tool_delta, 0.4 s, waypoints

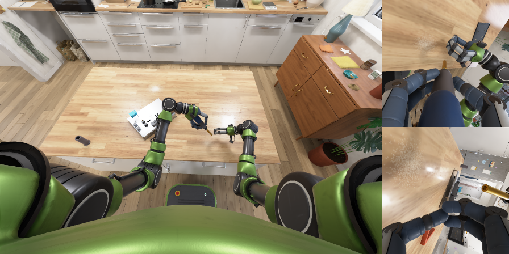R 158 791 412, -96 27 6, -28 -92 -29, 0, tips 0 -5 128, 12 4 129, -12 3 130. L 72 655 394, 58 79 -20, 81 -53 24, 19, tips 0 18 145, 12 -18 146, -12 -20 146. Base. Camera 876, 0 87 50, 100 0 0

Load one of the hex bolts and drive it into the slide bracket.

R504505510494502497500t500502499i500498499m500498499 L500501500499499500485t500474488i500523489m500526488 B500500500
